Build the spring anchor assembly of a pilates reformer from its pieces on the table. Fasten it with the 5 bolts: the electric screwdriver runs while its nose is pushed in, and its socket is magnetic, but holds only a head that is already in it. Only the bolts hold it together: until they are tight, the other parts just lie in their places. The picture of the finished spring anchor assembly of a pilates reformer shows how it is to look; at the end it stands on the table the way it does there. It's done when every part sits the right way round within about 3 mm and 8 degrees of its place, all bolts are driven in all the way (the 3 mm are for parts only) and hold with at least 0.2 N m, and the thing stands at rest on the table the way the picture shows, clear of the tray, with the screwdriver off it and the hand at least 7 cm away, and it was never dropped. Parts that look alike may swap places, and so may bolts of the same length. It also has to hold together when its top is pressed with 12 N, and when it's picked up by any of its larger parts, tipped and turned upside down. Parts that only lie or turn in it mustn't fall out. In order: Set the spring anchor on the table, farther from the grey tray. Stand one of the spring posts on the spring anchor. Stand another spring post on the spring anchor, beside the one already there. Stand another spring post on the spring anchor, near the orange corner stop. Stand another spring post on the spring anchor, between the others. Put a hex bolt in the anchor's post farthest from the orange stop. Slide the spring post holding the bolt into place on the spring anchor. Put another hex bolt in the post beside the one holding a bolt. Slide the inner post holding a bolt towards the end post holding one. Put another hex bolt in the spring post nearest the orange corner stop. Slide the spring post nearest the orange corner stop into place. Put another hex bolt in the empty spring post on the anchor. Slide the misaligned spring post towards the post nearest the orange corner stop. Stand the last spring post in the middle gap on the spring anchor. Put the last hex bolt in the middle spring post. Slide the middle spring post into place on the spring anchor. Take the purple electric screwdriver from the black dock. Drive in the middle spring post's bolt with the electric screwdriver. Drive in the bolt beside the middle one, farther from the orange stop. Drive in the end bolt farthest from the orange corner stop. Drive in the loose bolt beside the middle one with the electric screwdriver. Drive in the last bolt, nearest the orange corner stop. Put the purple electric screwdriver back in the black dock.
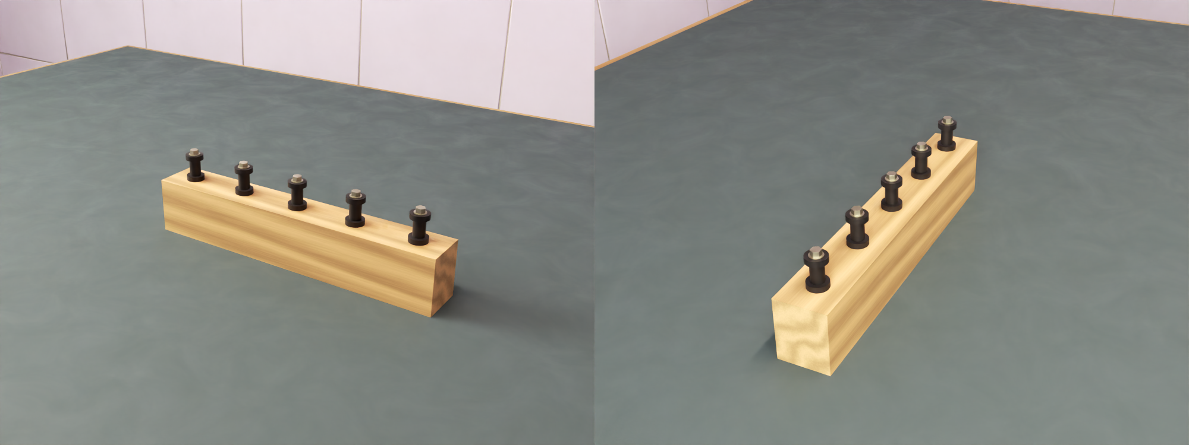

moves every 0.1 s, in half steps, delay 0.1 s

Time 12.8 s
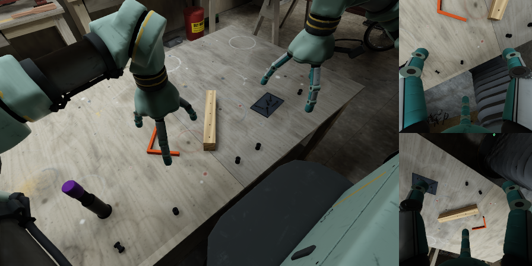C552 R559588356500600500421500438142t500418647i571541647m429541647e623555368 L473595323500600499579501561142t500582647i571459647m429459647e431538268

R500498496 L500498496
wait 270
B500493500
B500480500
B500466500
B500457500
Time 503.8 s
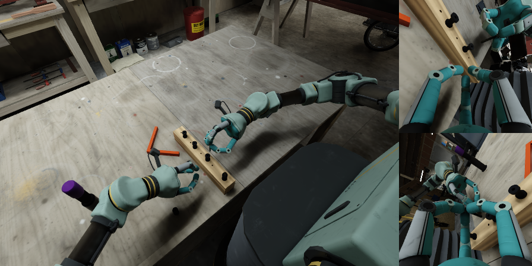C552 R499631337422512438509599508005t500489632i509505632m491504632e613611376 L487643320566553552542415533011t500514647i512494647m488494646e436598221

hold
R500500496
hold
R502498498
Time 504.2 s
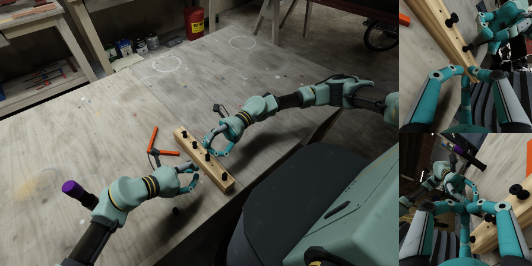C552 R498632336422512438509599508005t500489632i509505632m491504632e613612376 L487643320566553552542415533011t500514647i512494647m488494646e436598221

Rm503497497
hold
Ri498496497
hold
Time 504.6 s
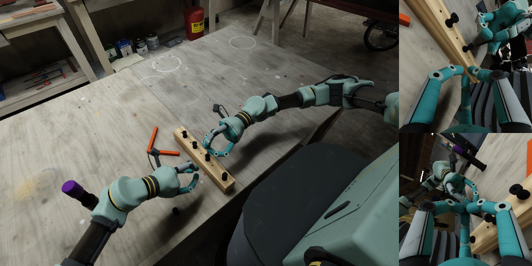C552 R498632336422512438509599508005t500489632i509505632m491505631e613612376 L487643320566553552542415533011t500514647i512494647m488494646e436598221

hold
Ri497496498m504496497
hold
hold
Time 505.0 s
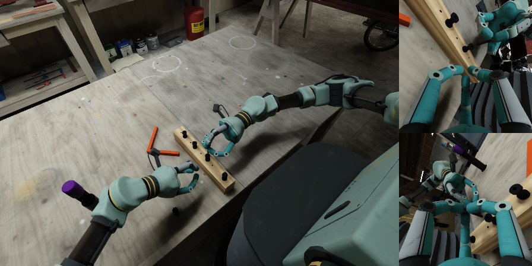C552 R498632336422512438509599508005t500489632i510505631m491505631e613612376 L487643320566553552542415533011t500514647i512494647m488494646e436598221

Ri496496497
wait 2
Ri497497497
Ri497497498m503497498
hold
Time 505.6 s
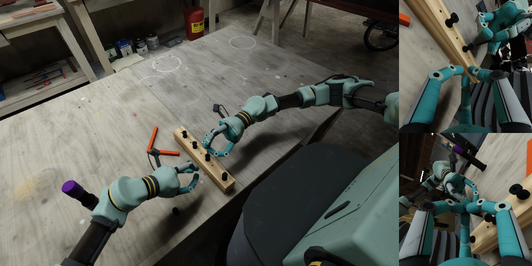C552 R498632336422512438509599508005t500489632i509505631m491505631e613612376 L487643320566553552542415533011t500514647i512494647m488494646e436598221

Rt500504497
hold
hold
Ri498497498
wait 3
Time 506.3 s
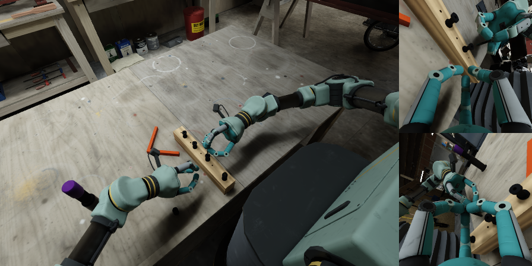C552 R498632336422512438509599508005t500489631i510505632m491505632e613612376 L487643320566553552542415533011t500514647i512494647m488494646e436598221

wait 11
Ri497497497
hold
Rm502496498
Rt500505497
Rm503496497
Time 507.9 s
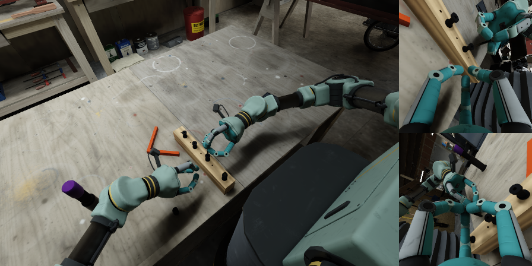C552 R498632336422512438509599508005t500489631i509505631m491504632e613612376 L487643320566553552542415533011t500514647i512494647m488494646e436598221

hold
hold
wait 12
Ri497496498
hold
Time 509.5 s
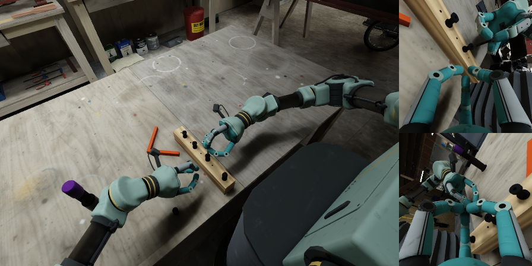C552 R498632336422512438509599508005t500489631i509505631m491504631e613612376 L487643320566553552542415533011t500514647i512494647m488494646e436598221

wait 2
Rt500504497
hold
Ri498497498
Rm503497498
Rt500505497
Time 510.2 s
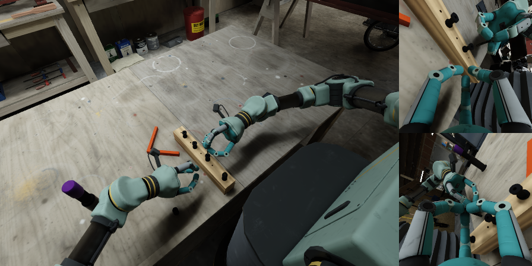C552 R498632336422512438509599508005t500489631i510505632m491504631e613612376 L487643320566553552542415533011t500514647i512494647m488494646e436598221

Ri497497497
Rm503496497
hold
hold
